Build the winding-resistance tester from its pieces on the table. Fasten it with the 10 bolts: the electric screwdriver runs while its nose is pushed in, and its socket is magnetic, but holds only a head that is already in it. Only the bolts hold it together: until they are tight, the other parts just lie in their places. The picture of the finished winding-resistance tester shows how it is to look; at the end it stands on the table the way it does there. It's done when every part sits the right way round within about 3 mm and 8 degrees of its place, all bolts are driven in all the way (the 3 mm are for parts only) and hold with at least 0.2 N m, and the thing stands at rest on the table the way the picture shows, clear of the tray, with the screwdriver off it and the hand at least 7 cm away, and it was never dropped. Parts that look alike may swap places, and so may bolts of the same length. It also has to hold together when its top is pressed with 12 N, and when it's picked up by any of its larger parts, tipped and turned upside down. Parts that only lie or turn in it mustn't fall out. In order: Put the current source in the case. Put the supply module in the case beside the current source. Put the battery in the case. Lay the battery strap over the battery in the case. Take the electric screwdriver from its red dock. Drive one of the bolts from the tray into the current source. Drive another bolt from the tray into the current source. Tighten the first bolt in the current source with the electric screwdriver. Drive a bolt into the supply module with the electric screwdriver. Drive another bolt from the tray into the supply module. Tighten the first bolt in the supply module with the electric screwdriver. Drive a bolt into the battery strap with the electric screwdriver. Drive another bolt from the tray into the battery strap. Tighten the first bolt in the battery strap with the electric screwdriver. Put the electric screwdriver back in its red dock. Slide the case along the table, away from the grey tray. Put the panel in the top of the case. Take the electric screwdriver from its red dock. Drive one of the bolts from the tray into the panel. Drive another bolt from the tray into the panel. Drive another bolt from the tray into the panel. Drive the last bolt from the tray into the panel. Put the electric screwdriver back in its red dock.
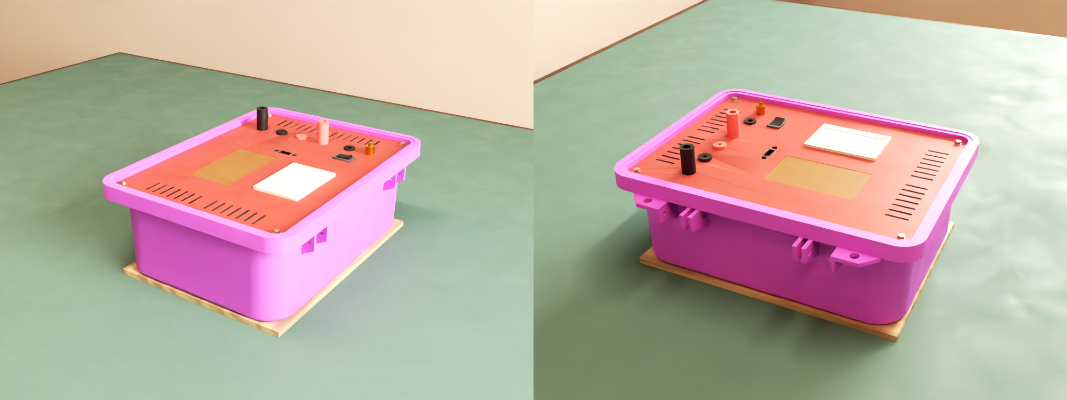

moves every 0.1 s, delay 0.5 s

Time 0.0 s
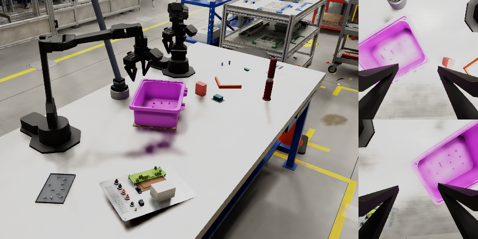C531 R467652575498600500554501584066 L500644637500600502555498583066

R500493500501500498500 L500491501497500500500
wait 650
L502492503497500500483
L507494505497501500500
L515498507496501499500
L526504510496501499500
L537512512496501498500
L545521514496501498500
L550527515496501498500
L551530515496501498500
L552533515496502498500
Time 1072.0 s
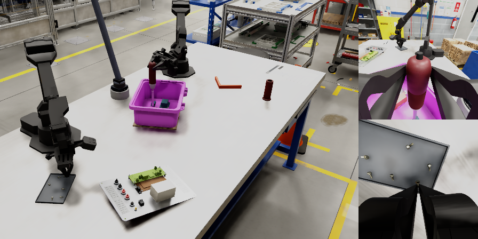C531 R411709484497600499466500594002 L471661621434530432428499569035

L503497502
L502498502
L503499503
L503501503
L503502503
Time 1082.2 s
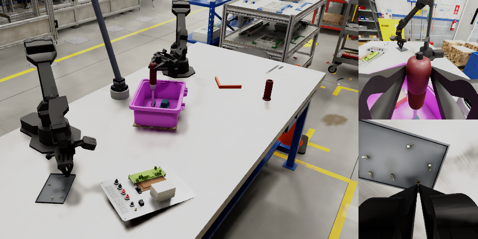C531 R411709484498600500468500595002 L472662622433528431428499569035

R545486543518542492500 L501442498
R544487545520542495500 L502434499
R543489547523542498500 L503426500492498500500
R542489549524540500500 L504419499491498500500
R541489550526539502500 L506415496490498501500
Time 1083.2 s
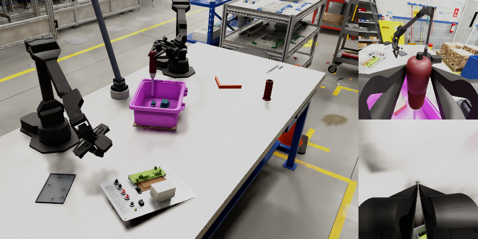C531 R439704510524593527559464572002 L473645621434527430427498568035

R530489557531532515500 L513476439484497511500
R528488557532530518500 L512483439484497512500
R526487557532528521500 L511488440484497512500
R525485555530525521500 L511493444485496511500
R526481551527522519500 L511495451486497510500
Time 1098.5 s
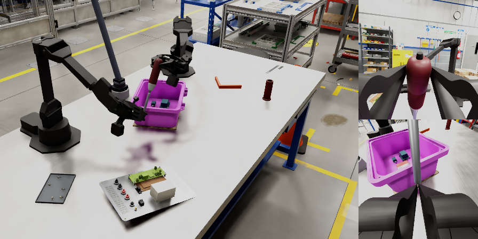C531 R471686562538560570586505449002 L480638574439488422422497562035

hold
hold
hold
hold
hold
hold
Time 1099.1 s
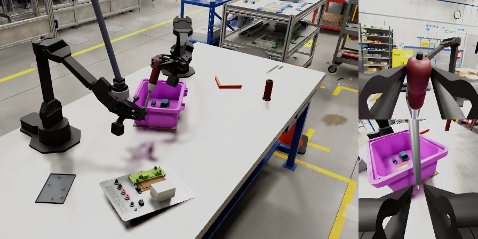C531 R471686562538560570586505449018 L480638574439489422422498562035

hold
hold
hold
hold
hold
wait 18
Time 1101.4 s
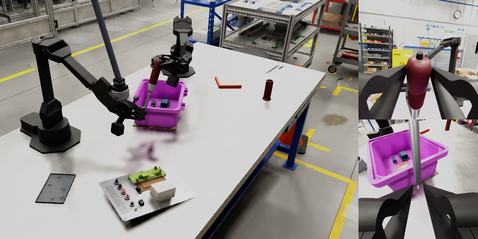C531 R471686562538560570586505449018 L480638574439489422422498562035

hold
hold
hold
hold
hold
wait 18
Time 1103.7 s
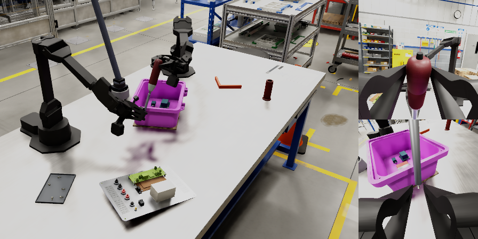C531 R471686562538560570586505449018 L480639574439489422422497562035

hold
hold
hold
hold
hold
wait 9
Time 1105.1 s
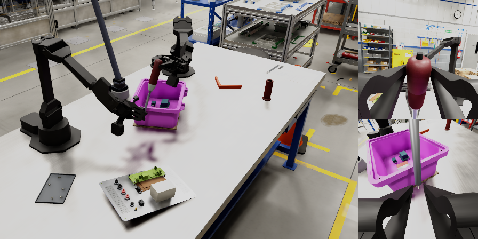C531 R471686562538560570586505449018 L480639574439489422422497562035

hold
hold
hold
hold
hold
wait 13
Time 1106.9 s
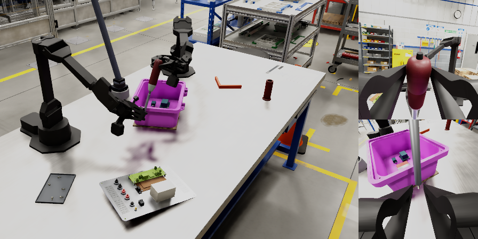C531 R471686562538560570586505449018 L480639574439489422422497562035

hold
hold
hold
hold
hold
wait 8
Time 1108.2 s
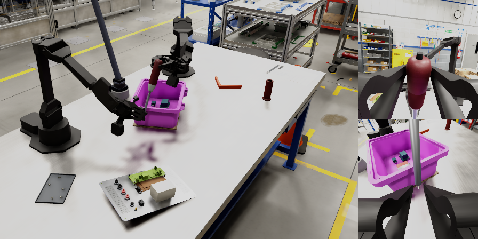C531 R471686562538560570586505449018 L480639574439489422422497562035

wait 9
R502491497499500497500 L499473505
R502485494499501496500 L499470506494500501500
R500481488 L499469506
R497477481499501496500
R494478473495499493500 L501463509
R491481466490495489491 L503455513494500500500
R485490460483490485500 L504448521497501497500
R479500456478486482500 L504441530500501493500
R475507452473482479500 L506440541505500489500
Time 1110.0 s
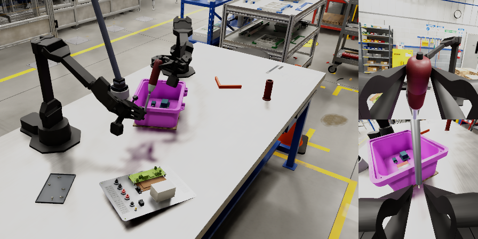C531 R470685561538560570586504449018 L480639574439489422422498562035

R472512450469478479500 L507448549510498485500
R470513448467475480500 L509464550513496484500
R469513448467473482500 L510480545512494485500
R467513449467471484500 L510494535508495488500
R465514450468469486500 L508504525504496492500
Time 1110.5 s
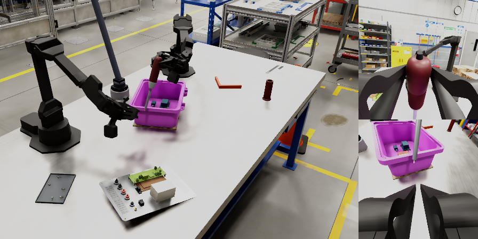C531 R464683548539567563591484461008 L480636578437496422422497563035

R464514451469467489500 L506514514502498496500
R463514451470465492500 L505522507501499498500
R461513452471464494500 L503521503
R459514453472462496500 L502518502
R457516455474461498500 L502514501
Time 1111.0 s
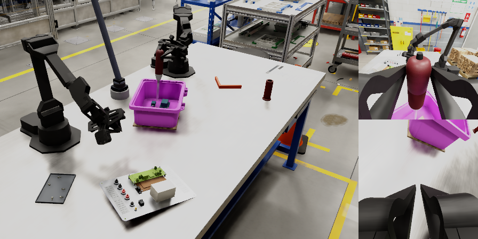C531 R451690529536582545589455510008 L483636592442524422420499560035

R456518457476460500500 L502505501
R455518459479460502500 L502496500498499502500
R454518461481459504500 L502491500
R454517462483458506500
R455516464485457507500
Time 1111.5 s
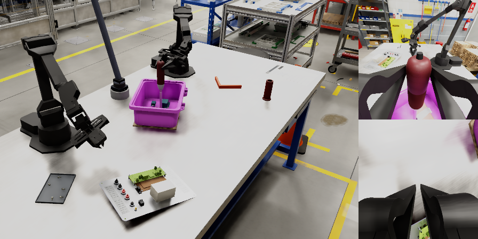C531 R435697512525593526564463568008 L483650594443530423420500560035

R458515467488459508500
R462513470490462508500
R469510476493470507500
R478507483495478505500
R486504489497486503500
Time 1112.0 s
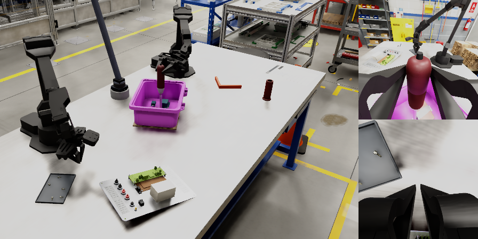C531 R417704497510599510514488598008 L483654594443530423419499559035

hold
hold
hold
hold
hold
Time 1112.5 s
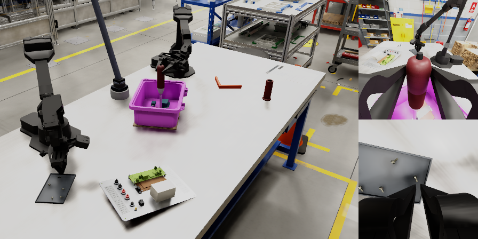C531 R404709488498600502469498595008 L483654594443530423419499559035

hold
hold
hold
hold
hold
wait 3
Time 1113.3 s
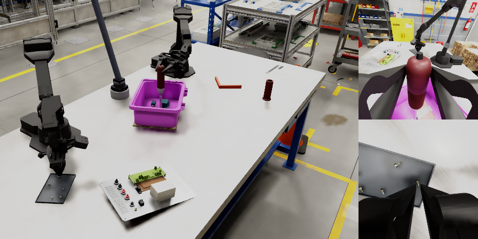C531 R403710488497600501465498594008 L483654594443530423419499559035

hold
hold
hold
hold
hold
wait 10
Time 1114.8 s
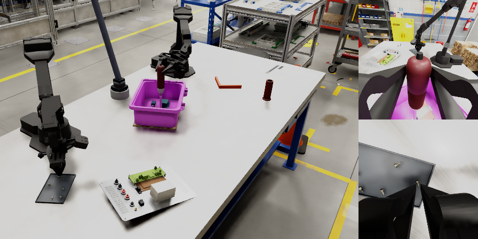C531 R403710488497600501465498594008 L483654594443530423419499559035

hold
hold
hold
hold
hold
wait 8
